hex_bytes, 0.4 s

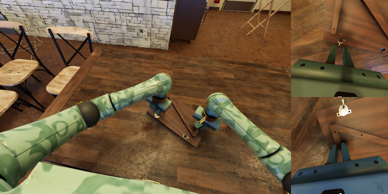R 279 592 256, -1 100 -1, -76 1 65, 13. L 57 548 322, -2 100 -1, 75 1 -66, 20. Base. Camera 1396, 0 79 61, 100 0 0

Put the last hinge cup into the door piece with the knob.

7FF7FD82D800800800FFF800800800800800800D1F800800800
